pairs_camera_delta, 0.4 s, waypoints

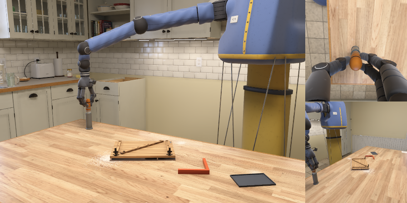R -428 15 1812, 6 99 12, -55 13 -82, 19, tips 0 -26 175, 15 19 176, -15 13 176. Base. Camera 523, 0 -98 -19

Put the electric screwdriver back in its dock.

position x=+0 y=+0 z=+0 grip=+14 thumb thumb_x=+0 thumb_y=-10 thumb_z=+0 index index_x=+0 index_y=+10 index_z=+0 middle middle_x=+0 middle_y=+14 middle_z=+1 | base forward=+0 left=+0 turn_left=+0.0
